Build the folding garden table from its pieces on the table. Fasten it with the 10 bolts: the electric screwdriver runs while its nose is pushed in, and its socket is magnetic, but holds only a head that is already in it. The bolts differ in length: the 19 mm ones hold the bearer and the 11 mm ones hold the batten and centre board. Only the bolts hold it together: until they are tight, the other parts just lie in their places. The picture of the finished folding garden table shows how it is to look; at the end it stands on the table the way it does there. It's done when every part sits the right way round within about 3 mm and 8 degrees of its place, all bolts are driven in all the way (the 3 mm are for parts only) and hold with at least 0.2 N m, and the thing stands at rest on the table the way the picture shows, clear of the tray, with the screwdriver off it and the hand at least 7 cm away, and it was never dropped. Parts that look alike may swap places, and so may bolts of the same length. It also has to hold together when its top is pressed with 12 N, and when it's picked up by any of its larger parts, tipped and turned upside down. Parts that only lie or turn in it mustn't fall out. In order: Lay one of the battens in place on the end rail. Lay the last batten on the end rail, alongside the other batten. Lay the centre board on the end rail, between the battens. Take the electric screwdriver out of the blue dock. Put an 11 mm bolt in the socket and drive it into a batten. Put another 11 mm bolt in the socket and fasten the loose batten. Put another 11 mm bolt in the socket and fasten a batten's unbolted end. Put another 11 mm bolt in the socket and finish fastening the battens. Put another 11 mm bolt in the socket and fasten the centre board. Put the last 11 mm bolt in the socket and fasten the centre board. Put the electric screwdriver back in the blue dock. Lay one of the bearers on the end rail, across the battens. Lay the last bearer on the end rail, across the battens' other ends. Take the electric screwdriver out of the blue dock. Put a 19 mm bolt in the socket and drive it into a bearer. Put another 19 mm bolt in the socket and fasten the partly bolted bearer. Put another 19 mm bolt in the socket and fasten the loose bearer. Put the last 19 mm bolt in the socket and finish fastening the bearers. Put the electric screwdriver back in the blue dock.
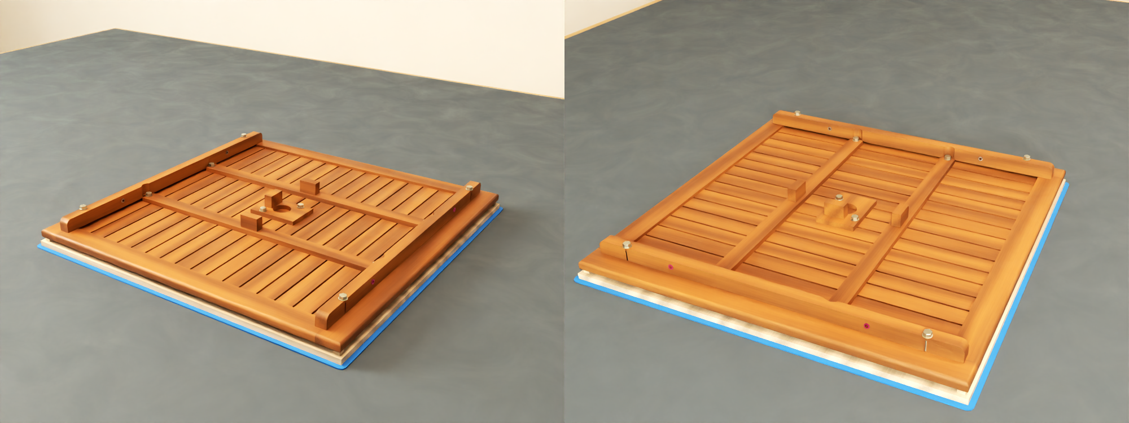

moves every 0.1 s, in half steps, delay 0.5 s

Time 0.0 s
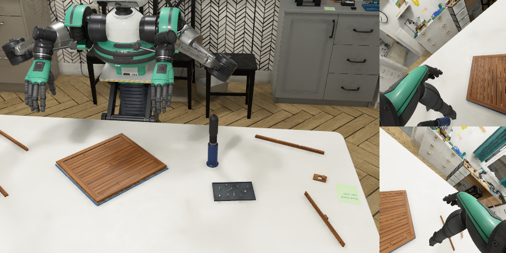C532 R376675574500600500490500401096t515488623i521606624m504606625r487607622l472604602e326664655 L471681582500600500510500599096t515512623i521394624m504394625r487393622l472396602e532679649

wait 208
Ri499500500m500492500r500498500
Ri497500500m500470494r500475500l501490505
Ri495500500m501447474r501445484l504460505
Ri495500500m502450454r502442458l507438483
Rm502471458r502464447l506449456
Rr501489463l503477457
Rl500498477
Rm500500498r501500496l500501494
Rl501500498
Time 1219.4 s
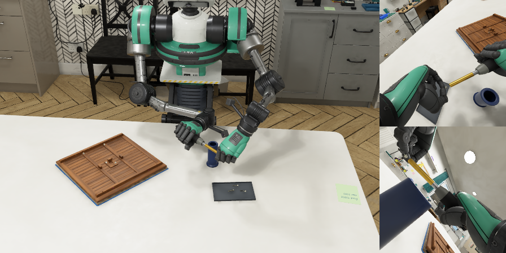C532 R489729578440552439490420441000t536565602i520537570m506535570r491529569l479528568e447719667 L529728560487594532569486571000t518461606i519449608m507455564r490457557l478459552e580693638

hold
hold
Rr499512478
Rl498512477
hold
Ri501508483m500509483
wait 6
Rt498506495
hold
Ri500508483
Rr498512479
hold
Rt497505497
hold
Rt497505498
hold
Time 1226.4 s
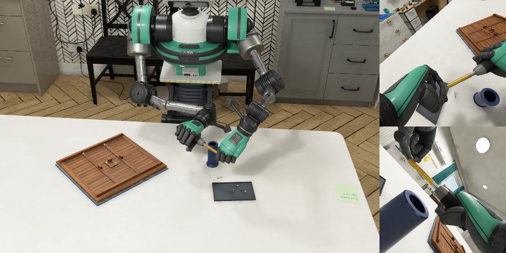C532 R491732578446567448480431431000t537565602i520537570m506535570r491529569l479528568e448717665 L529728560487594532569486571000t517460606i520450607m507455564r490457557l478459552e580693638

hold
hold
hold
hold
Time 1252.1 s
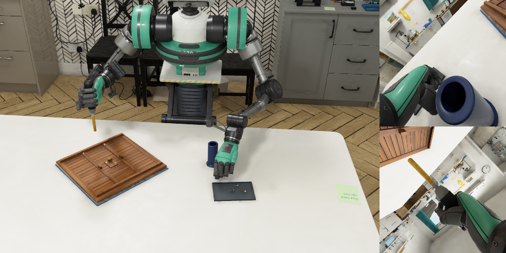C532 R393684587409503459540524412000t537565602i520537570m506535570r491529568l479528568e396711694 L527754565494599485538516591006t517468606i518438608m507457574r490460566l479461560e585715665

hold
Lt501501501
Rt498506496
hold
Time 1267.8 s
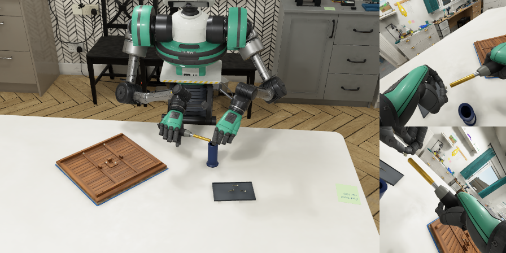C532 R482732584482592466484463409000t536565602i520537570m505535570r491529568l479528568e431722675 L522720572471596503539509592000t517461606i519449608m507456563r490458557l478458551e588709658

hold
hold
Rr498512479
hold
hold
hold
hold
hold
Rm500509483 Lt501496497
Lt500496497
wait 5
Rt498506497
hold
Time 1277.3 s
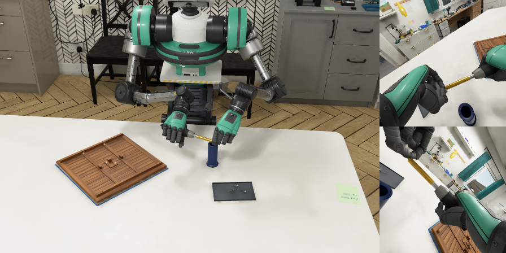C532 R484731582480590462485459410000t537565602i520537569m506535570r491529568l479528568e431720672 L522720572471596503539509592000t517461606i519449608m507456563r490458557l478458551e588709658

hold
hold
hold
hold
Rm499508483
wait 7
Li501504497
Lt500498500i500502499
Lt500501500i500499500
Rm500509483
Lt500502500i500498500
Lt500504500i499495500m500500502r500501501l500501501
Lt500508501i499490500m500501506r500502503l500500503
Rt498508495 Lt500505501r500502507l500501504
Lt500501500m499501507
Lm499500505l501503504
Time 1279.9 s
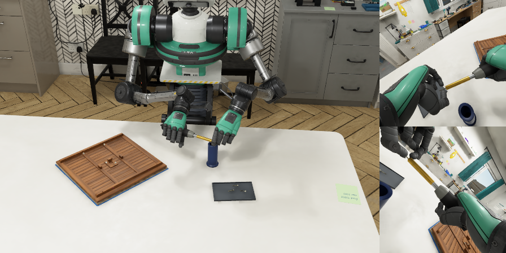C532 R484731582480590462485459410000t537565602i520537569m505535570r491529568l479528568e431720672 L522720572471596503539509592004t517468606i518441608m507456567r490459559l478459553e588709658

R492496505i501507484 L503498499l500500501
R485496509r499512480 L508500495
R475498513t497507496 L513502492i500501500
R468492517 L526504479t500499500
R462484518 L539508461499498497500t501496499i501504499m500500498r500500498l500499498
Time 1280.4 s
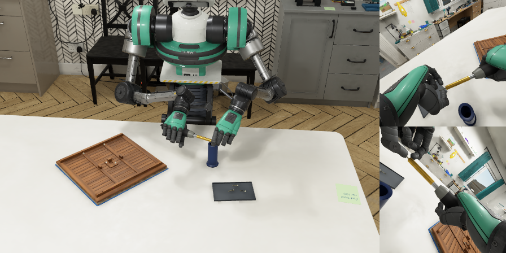C532 R484731582480590462485459410000t537565602i520537569m505535570r491529568l479528568e431720672 L522720572471596503539509592005t517467606i518438608m506456574r490460566l479461559e588709658

R469464515 L551516447499496494500i501504498m500500497r500500497l501500497
R480446513l498512478e485488490 L556526439498494489500m500500497r500500497l501500497
R485422509505504503500 L557538437496492483500t500502501i499498501m500500502r500500502l500500502
R481410511509508508500i500507484 L555548438495488478500m500500502r500500502l500500502
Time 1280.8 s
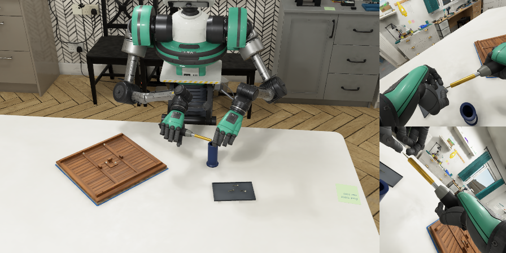C532 R482731584480590462485459410000t537565602i520537569m505535570r491529568l479528568e428720674 L523720571471596503539509592004t517467606i518439608m506457574r490460566l479461560e588709658

R475400517514512511500 L551556443495486475500m500500502r500500502
R469396523516514515500 L545560448493484474500m500500501r500500501l500500501
R460396522517516518500t497507496 L538562460494486477500
R454400520516514523500e566490464 L525562473495490482500
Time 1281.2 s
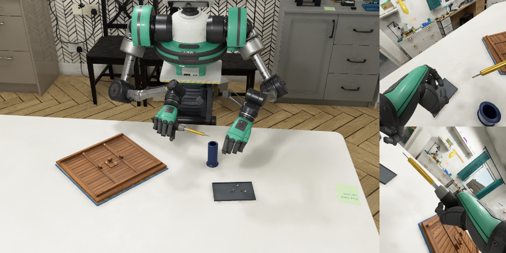C532 R475725587480590462485459410000t537565602i520537569m505535570r491529568l479528568e423720675 L533723561474597502537508592000t518463605i519443606m506457571r490460563l479461557e588706655

R440412519518514524500i501507484e608518496 L513550484496494488500
R428432523520514525500e614524512 L505536496
R413450520519512529500r498512479e564510508 L502518501
R404466519518510531500e512502503
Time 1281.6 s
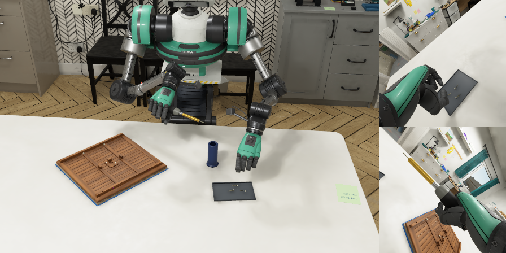C532 R470707590471591470481464408000t537565602i520537569m505535570r491529568l479528568e426715666 L544734549490599498530505595002t518466606i518440608m506457574r490460565l479461559e585704650

R398480515517506532500
R394490510515504531500
R394498505516502530500m500508483
R397506505516500530500
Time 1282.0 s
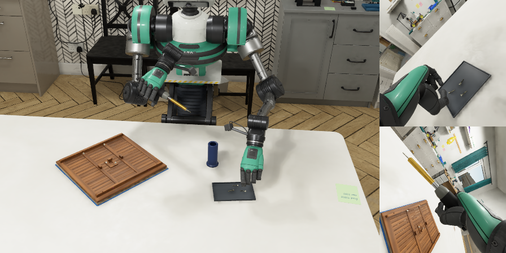C532 R458689595456588484477472407000t536565602i520537569m505535570r491529568l479528568e443716663 L548744545499600495526505596002t518466606i518440608m506457574r490460566l479461560e583705650

R396514502518496531500e438512534
R392518497519496529500e452516541
R392520490519494529500e470518543
R396520488519494529500
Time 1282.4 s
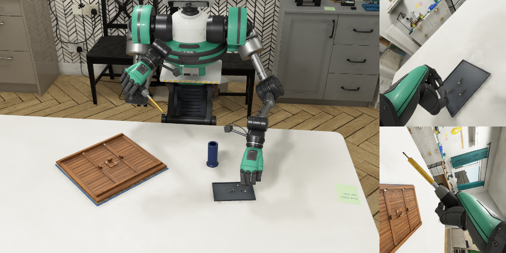C532 R437684598437578496479478405000t536565602i520537569m505535570r491529568l479528568e439716664 L548745545499600495526505596002t518466606i518440608m506457574r490460566l479461560e583705650

R399522487521492530500
R401524488521490530500
R402524486521490530500
R403524487521490530500
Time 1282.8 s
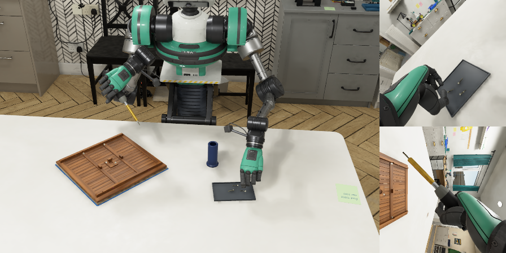C532 R418686599424565504483486402000t536565602i520537569m505535570r491529568l479528568e427718670 L548746545499600495526505596002t518466606i518440608m506457574r490460566l479461560e583706650

R408522488521490530500
R413524487521488530500t497506496
R417522484519488529500
R422522485519488529500
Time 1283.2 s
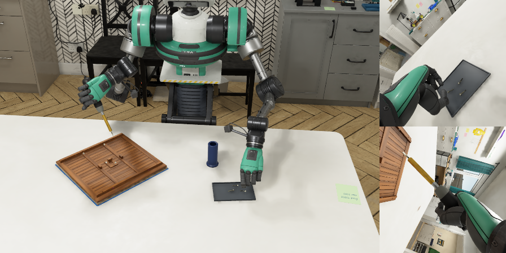C532 R394690596411544509490499401000t536565602i520537569m505535570r491529568l479528568e417719677 L548745545499600495526505596002t518466606i518440608m506457574r490460566l479461560e583705650

R437526488516490523500
R454532490511492516500
R476534494505496508500
R491532496
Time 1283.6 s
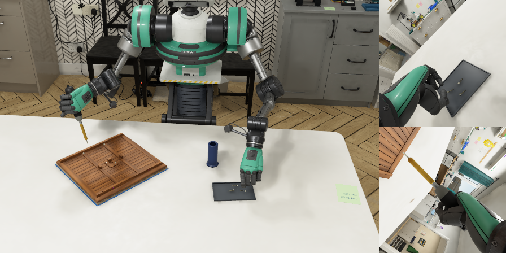C532 R375694593403522508495513401000t536565602i520537569m505535570r491529568l479528568e406716685 L548745545499600495526505596002t518466606i518440608m506457574r490460566l479461560e583705650

R501522498501498498500i502507484
R503512499
R502502501
Ri501507484
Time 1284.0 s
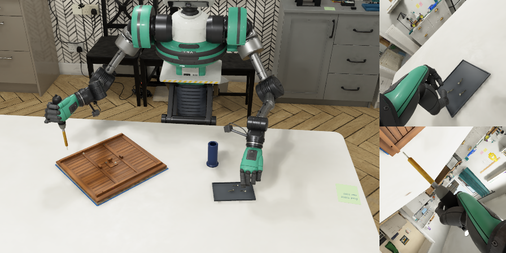C532 R362698590400505503498523403000t536565601i520537569m505535570r491529568l479528568e399712691 L547745545499600495526505596002t518466606i518440608m506457574r490460566l479461560e583705650

hold
Rt498506497
hold
Rr498512480
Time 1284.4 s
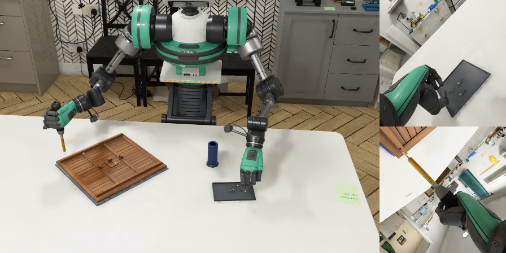C532 R360704589400502502499525403000t536565602i520537569m506535570r491529568l479528568e399713692 L548745545499600495526505596002t518466606i518440608m506457574r490460566l479461560e583705650

hold
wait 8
Rt497507496
hold
hold
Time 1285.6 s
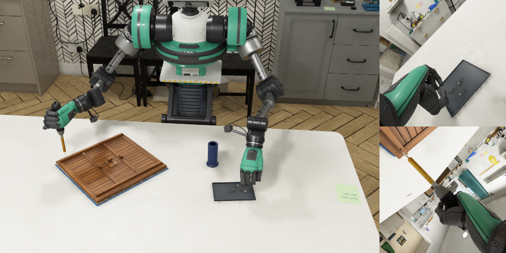C532 R360704589400503502499524403000t537565602i520537569m506535570r491529568l479528568e399713692 L548745545499600495526505596002t518466606i518440608m506457574r490460566l479461560e583705650

Ri500507484
hold
hold
hold
Ri501507484
Rr499512480
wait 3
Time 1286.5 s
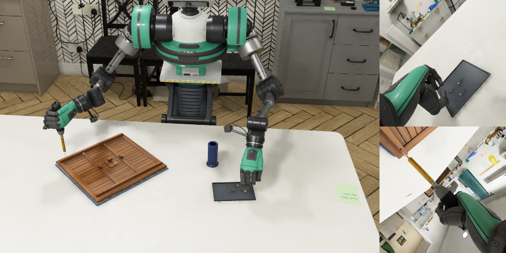C532 R360704589400503502499525403000t536565602i520537569m506535570r491529568l479528568e399713692 L548745545499600495526505596002t518466606i518440608m506457574r490460566l479461560e583705650

Rt498507495
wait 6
Rt497506497l498512478
hold
hold
hold
hold
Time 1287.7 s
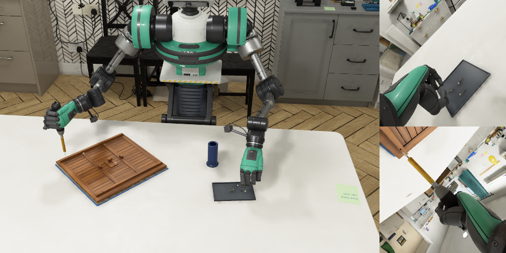C532 R360704589400503502499525403000t537566601i520537569m506535570r491529568l479528568e399713692 L548745545499600495526505596002t518466606i518440608m506457574r490460566l479461560e583705650

Rr498512480
hold
hold
hold
hold
Ri502507484
hold
hold
hold
Ri501507484
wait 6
Rt498507496
hold
Rl499513477
hold
R500498500 L500502500
L500506500
R501500498 L500514500500502500500
R499502497i500507484 L499520502
R498504499r498512479 L499526502500504500500
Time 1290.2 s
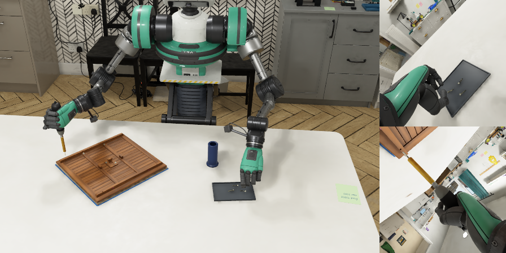C532 R360704589400503502499525403000t537565602i520537569m506535570r491529568l479528568e399713692 L548745545499600495526505596002t518466606i518440608m506457574r490460566l479461560e583705650

R499504502 L499528502
R501504503 L500524500
R500502500l498512478 L502520501500502500500
L503516499
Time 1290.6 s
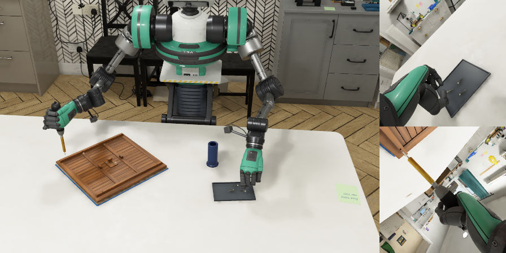C532 R360704589400503502499524403000t537565602i520537569m506535570r491529568l479528568e399713692 L548746545499600495526505596002t518466606i518440608m506457574r490460566l479461560e583706650

L502512501
R502500501i501507484 L500508500
Rt497507496 L499506502
R500502500
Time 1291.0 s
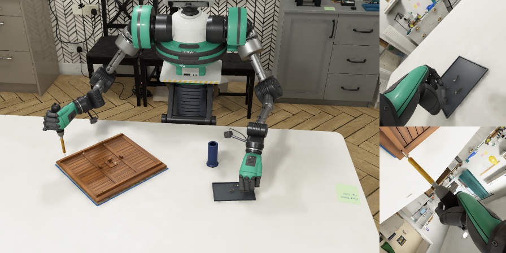C532 R360706589400503502499525403000t537565602i520537569m506535570r491529568l479528568e399713692 L547752545499600495528505596002t518466606i518440608m506457574r490460566l479461560e582707650

L502506501
R500500500 Lt500500501
hold
R500500500
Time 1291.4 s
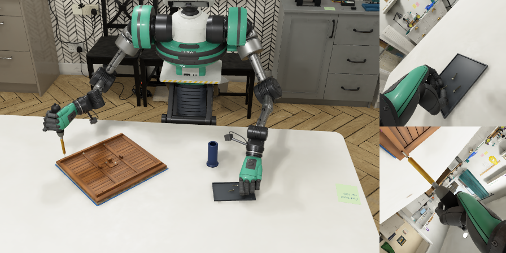C532 R360706589400503502499524403000t537565602i520537569m506535570r491529568l479528568e399713692 L547755545499600495529505596002t518466606i518440608m506457574r490460566l479461560e581707651

hold
hold
hold
Rr499512480 Li500501501
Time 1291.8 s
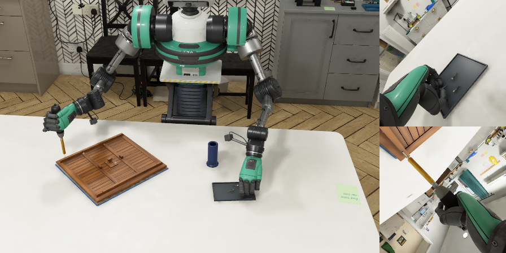C532 R360707589400503502499524403000t537565602i520537569m506535570r491529568l479528568e400713692 L547755545499600495529505596002t518466606i518440607m506457574r490460566l479461560e581707651

Rm499509484 Lt499500502
R500498500498500499500
hold
Lt500501501
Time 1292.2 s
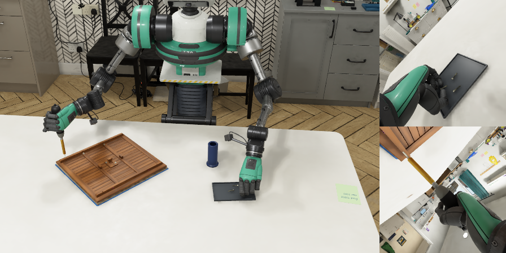C532 R359707589400503502499524403000t537565602i520537569m506535570r491529568l479528568e400713692 L547755545499600495529505596002t518465606i518440608m506457574r490460566l479461560e581707651

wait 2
Lt500500501i500502500
R503500499 L501504503t500496500i501505500
R501504498i502507484 Li501505500
R501508498 L500502500i500505500
R500510500m500508483 Lt500498500i500504500
R502512501
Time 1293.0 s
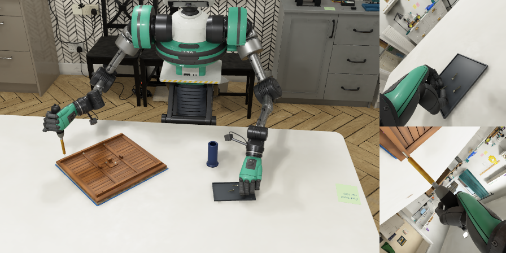C532 R359707589400503502499524403000t537565602i520537569m505536570r491529568l479528568e400713693 L547755545499600495529505596001t517465606i518441608m506457574r490460566l479461560e581707650

R502510501 Lt500501499i500501499
R502508501 Lt501499498i501503498m500500498r500500498l500500499
R502510501i501507484 Lt501498498m500500497r500500497l500500497
R500512500r498512479 Lt500497499m500500497
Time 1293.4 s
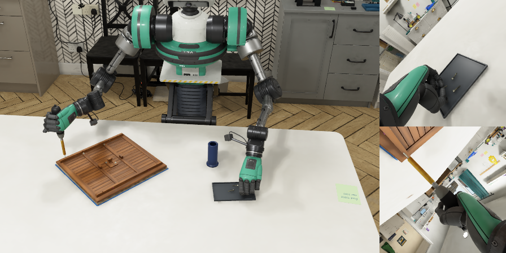C532 R359708589400503502499524403000t537565602i520537569m505536570r491529568l479528568e400714693 L547755545499600495529505596000t517462606i519446608m506457574r490460566l479461560e581707651

R500512500 Lm500500497r500500497l501500497
R500512500 Lt500497499i500503499m500500497r500500497
Lm500500497r500500497l501499498
Lm500500497r500500497l500500498
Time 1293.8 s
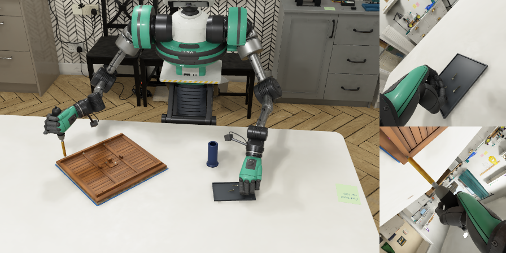C532 R360710589400503501499524403000t537565602i520537569m505535570r491529568l479528568e400714693 L547755545499600495529505596000t518462606i519448607m506457573r490460566l479461559e581707650

R501510498 Lm500500497r500499498l500500498
Lm500499498l500499498
Lm500499498r499499499
Ri501507484 Lm500499499r499499499l500499499
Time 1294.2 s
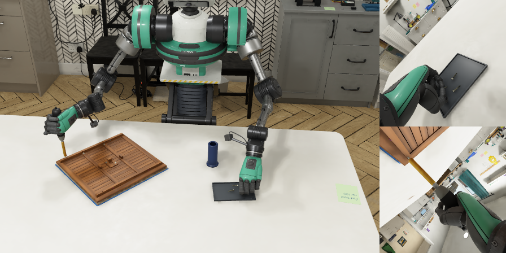C532 R360710589400503501499524403000t537565602i520537569m505535570r491529568l479528568e400714693 L547755545499600495529505596000t518461605i520448607m506457570r490460562l479461556e581707651

L501498498r500499499
L500496500
R501510498 L500492500
L498488499t501496499i501504498
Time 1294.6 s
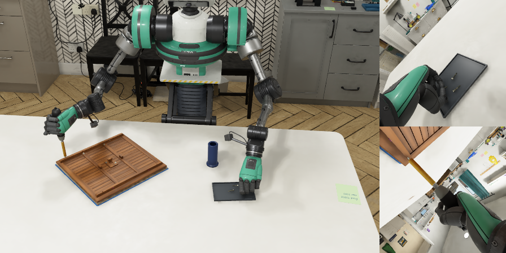C532 R359711589400504501499524403000t537565602i520537569m505535570r491529568l479528568e400714693 L547755545499600495529505596000t518461605i519449607m506456566r491459559l479460553e581707651

L499484497r499499499
L499482497m500500499l500499499
L501482498
Rr498512480 L501484498
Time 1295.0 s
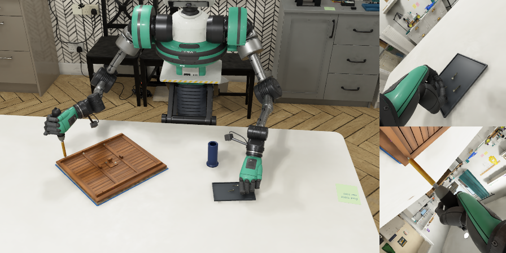C532 R359711589400504501500524403000t537565602i520537569m505535570r491529568l479528568e400714693 L548755545499600495529505596000t518461605i519449608m506455565r490458558l479459552e581707651

L501490498
R503510499i500508484 L498496499
L498498499
hold
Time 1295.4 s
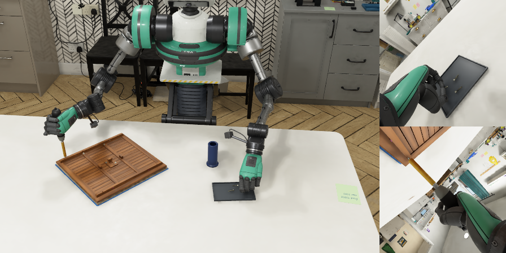C532 R359711589400504501500524403000t537565602i520537569m505535570r491529568l479528568e400714693 L547752545499600495529505596000t518461606i520449608m506455565r490458557l479459552e582706650

hold
hold
Rr499512480
Ri501507484
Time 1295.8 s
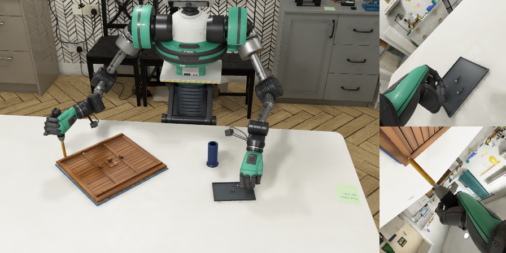C532 R359711589400504501500524403000t537565602i520537569m505535570r491529568l479528568e400714693 L548750545499600495529505596000t518461606i520449608m506455564r490457557l478458551e582706650

Rm501508483
R501510498
R500510500
hold
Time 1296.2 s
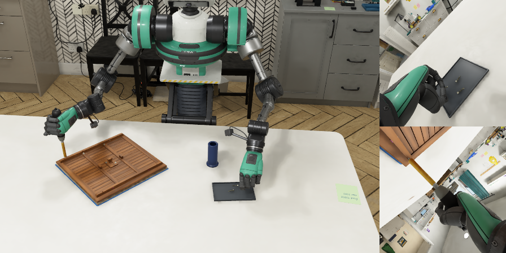C532 R359711589400504501500524403000t536565602i519538569m505536570r491529568l479528568e400714693 L548749545499600495529505596000t518461606i520449608m506455564r490457557l478458551e582706650

hold
R503510499
Rm500508483
Ri501507484
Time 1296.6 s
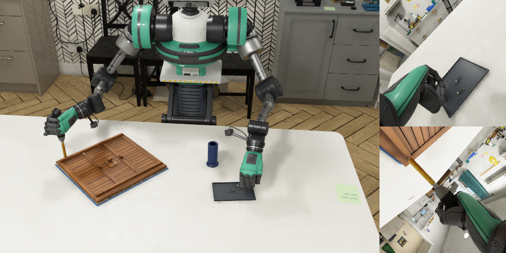C532 R359711589400503501500524403000t536565602i520538569m506535570r491529568l479528568e400714693 L548749545499600495529505596000t518461606i520449608m506455564r490457557l478458551e582706650

Rt498507495
hold
R501510498
hold
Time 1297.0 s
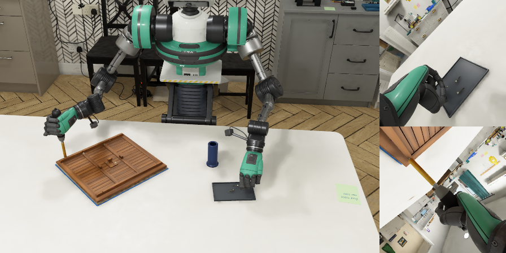C532 R359712589400504501500524403000t536565602i520538569m506535570r491529568l479528568e400714693 L548750545499600495529505596000t518461606i520449608m506455564r490457557l478458551e582706650

Rm499508483
hold
hold
R503508499
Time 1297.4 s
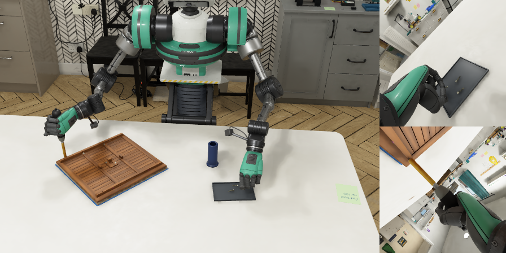C532 R359712589400504501500524403000t537565601i520537569m506535570r491529568l479528568e400714693 L548750545499600495529505596000t518461606i520449608m506455564r490457557l478458551e582706650

Rt497507497i502507485
hold
hold
R503510499
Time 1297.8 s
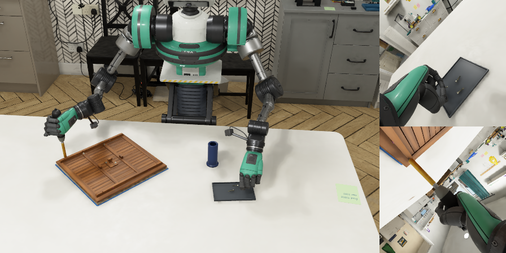C532 R359712589400504501500524403000t537566601i520537569m505535570r491529568l479528568e400714693 L548749545499600495529505596000t518461606i520449608m506455564r490457557l478458551e582706650

Li500504497
Rm500508483
Ri501507484 Li501504497
Rt497508495
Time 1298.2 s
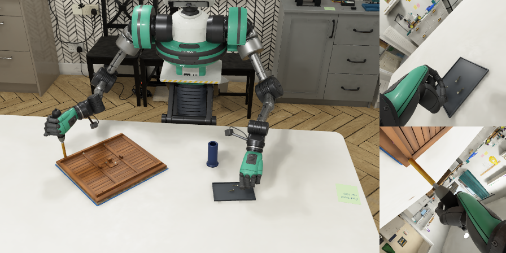C532 R359712589400504501500524403000t537565602i520537569m505535570r491529568l479528568e400714693 L548750545499600495529505596000t518461606i520449608m506455564r490457557l478458551e582706650

hold
Lt500497499
hold
hold
